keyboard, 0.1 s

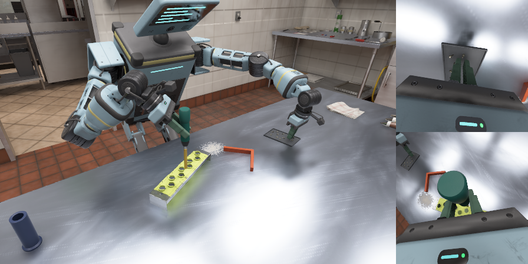R -38 365 649, 71 71 -5, -6 0 -100, 29. L 442 575 974, -14 98 16, -76 0 -65, 7. Base. Camera 601, 0 49 87, 100 0 0

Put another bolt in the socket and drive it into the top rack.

R> x29 L> d1 f3
